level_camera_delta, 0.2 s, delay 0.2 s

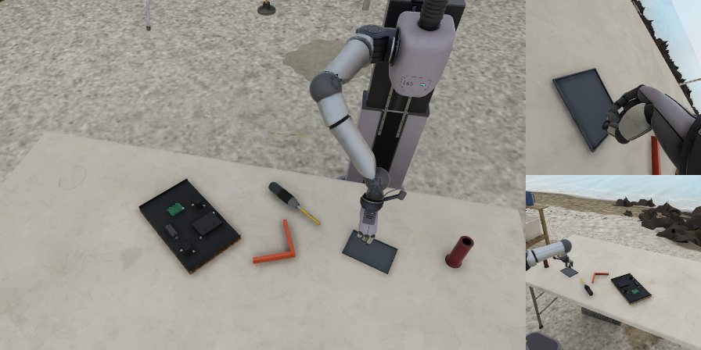R 304 1072 676, 2 99 15, -24 15 -96, 0, tips 15 34 90, 16 45 91, 5 37 57, -8 35 51. Base. Camera 1125, -1 76 65, 100 1 0

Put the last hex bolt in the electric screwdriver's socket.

R423501516508536500500t500501499i500498499m500500500r500500500
